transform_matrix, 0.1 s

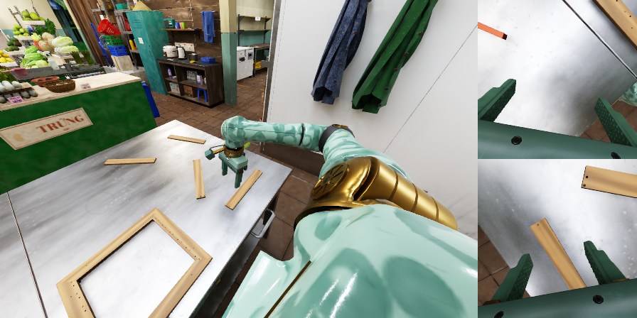R 414 -395 120, 5 10 -99, 96 -26 2, 72. L 424 323 134, 11 -18 -98, -86 -50 0, 110. Base. Head -54 40. Camera 137 -69 573, 45 -62 -64, -81 -59 0
right matrix: 0.258 0.965 0.049 0.414 0.960 -0.262 0.103 -0.395 0.112 0.020 -0.993 0.120; gripper: 0.072
left matrix: 0.492 -0.864 0.106 0.424 -0.846 -0.503 -0.177 0.323 0.206 -0.002 -0.978 0.134; gripper: 0.110
base: 0.000 0.000 0.000
head: -0.939 0.693

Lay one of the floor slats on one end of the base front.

right matrix: 0.105 0.994 0.020 0.410 0.993 -0.106 0.043 -0.439 0.045 0.016 -0.999 0.114
left matrix: 0.492 -0.864 0.105 0.424 -0.846 -0.503 -0.177 0.323 0.206 -0.002 -0.979 0.134
head: -0.937 0.694
